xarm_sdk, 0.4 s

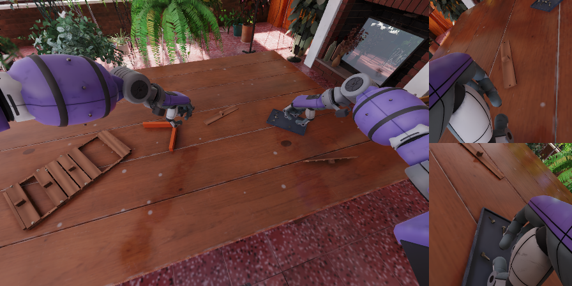R 556 -457 21, 8 4 -100, 84 54 9, 5, tips 18 32 106, 18 61 108, 6 44 74, -10 40 66. L 618 -45 77, 3 -4 -100, -56 83 -6, 5, tips 18 -33 106, 18 -61 108, 6 -43 74, -10 -41 66. Base. Head -17 50. Camera 180 -23 474, 61 -19 -77, -29 -96 0
right.set_servo_cartesian([556.4, -457.4, 21.2, 175.0, 0.4, 122.8])
right.set_gripper_position(43)
right.move_thumb(17.6, 32.5, 106.5)
right.move_index(18.2, 61.2, 107.8)
right.move_middle(6.4, 43.6, 74.3)
right.move_ring(-9.8, 40.1, 66.1)
left.set_servo_cartesian([617.6, -44.8, 77.3, -176.8, 0.2, -145.8])
left.set_gripper_position(41)
left.move_thumb(17.9, -32.6, 106.2)
left.move_index(18.4, -61.1, 108.2)
left.move_middle(5.8, -43.4, 74.0)
left.move_ring(-10.3, -40.5, 66.1)
base.move(0.0, 0.0, 0.0)
head.move(-17.0, 50.1)

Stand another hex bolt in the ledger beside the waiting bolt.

right.set_servo_cartesian([554.1, -452.2, 12.3, 175.0, 0.4, 122.8])
right.set_gripper_position(40)
right.move_index(18.2, 60.6, 108.2)
right.move_middle(6.3, 43.7, 74.5)
right.move_ring(-9.8, 39.7, 66.4)
left.set_servo_cartesian([617.6, -45.0, 77.5, -176.8, 0.2, -145.8])
left.set_gripper_position(40)
left.move_thumb(18.1, -32.8, 106.3)
left.move_index(18.4, -61.2, 108.1)
left.move_middle(5.7, -43.5, 74.0)
left.move_ring(-10.3, -40.6, 66.2)
head.move(-16.9, 50.1)
